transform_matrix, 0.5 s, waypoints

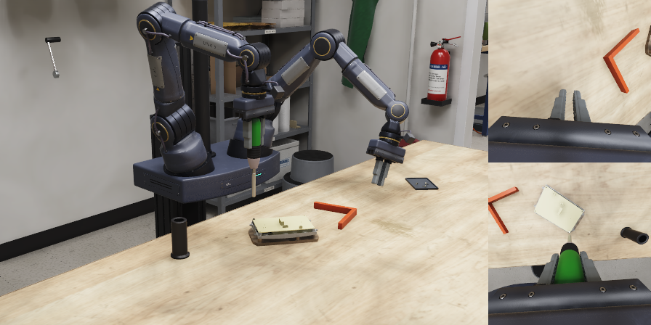R 440 -239 255, 0 0 -100, 1 -100 0, 35. L 552 206 66, 2 -43 -90, -44 -82 38, 12. Base. Camera 1480 -1347 644, -67 69 -28, 72 70 0
right matrix: 1.000 0.010 -0.003 0.440 0.010 -1.000 -0.001 -0.239 -0.003 0.001 -1.000 0.255; gripper: 0.035
left matrix: 0.898 -0.439 0.024 0.552 -0.388 -0.816 -0.428 0.206 0.207 0.375 -0.904 0.066; gripper: 0.012
base: 0.000 0.000 0.000

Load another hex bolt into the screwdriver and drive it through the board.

right matrix: 1.000 0.010 -0.003 0.440 0.010 -1.000 0.000 -0.239 -0.003 0.000 -1.000 0.256; gripper: 0.029
left matrix: 0.999 0.042 0.030 0.577 0.045 -0.992 -0.115 0.366 0.025 0.116 -0.993 0.059; gripper: 0.008
